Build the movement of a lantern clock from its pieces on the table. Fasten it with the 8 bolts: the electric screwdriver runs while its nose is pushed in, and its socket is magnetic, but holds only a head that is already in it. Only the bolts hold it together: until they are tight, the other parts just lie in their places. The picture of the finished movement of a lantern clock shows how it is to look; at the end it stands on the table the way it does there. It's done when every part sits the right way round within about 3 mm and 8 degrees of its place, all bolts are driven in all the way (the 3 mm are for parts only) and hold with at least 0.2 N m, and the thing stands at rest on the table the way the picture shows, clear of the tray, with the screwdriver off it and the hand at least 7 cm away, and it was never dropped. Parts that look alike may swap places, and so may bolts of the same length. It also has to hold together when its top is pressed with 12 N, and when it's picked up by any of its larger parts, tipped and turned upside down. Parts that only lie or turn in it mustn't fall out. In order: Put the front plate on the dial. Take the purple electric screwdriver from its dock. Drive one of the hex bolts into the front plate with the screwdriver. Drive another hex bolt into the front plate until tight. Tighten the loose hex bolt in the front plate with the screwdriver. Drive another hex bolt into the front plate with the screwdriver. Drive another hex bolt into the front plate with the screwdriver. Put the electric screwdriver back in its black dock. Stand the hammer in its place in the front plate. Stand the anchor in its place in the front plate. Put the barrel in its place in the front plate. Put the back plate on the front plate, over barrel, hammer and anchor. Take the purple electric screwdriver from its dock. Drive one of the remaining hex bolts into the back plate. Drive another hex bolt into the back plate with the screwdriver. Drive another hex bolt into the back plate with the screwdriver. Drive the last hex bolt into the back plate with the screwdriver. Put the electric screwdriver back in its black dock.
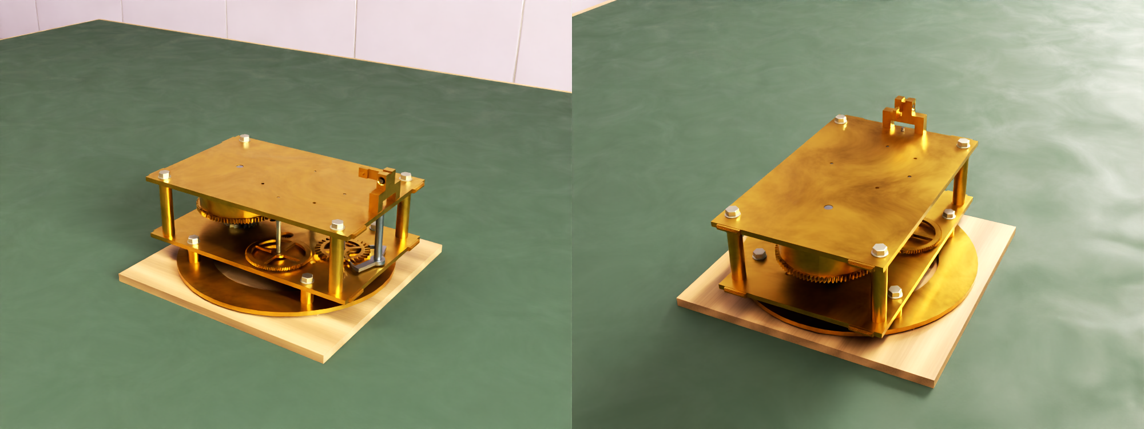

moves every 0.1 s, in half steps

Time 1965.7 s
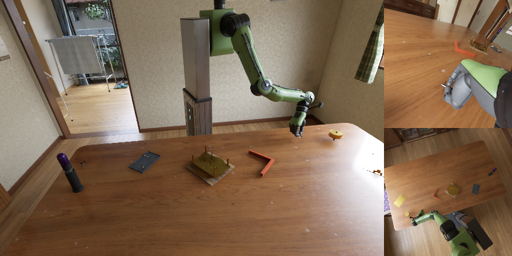C530 R645663490511597480420497441000t518539606i519555607m507545563r490543556e590595512

R500462500e500460502
R500450500e500444502
R498442500e500440500
R498436500e500432500
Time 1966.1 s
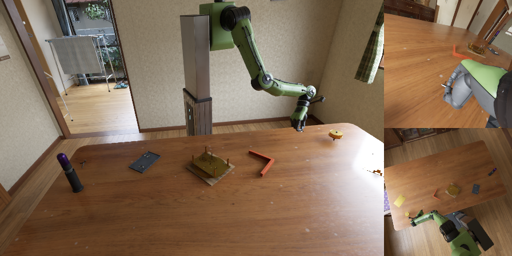C530 R645653491511597480420497441000t518539606i519555607m507545563r490543556e590585512

R500438500e500428502
R498442499e501426504
R498450499e501428506
R498462500e502438508
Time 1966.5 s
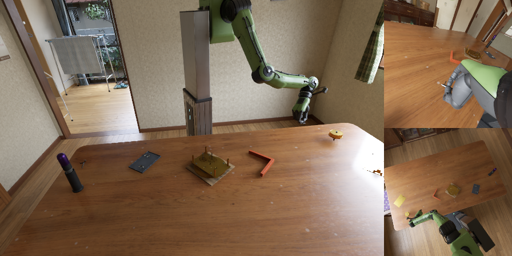C530 R645641490511597479420496441000t518539606i519555607m507545563r490543556e589575511

R498478500e502454508
hold
R500500500
hold
